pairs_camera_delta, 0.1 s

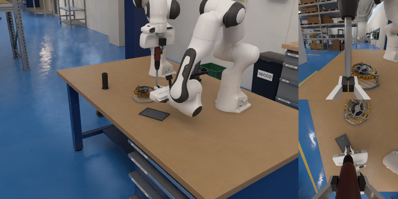R 43 -248 1481, -2 92 40, 83 -21 52, 35. L 47 -66 1552, -68 -45 58, 72 -26 64, 2. Camera 713, 2 -92 -40

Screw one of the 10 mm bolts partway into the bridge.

R: position x=+0 y=+1 z=+1 rotation rx=+0.2 ry=+0.1 rz=+0.2 grip=-10 | L: position x=+0 y=-2 z=-1 rotation rx=+0.1 ry=-0.2 rz=+0.2 grip=-2
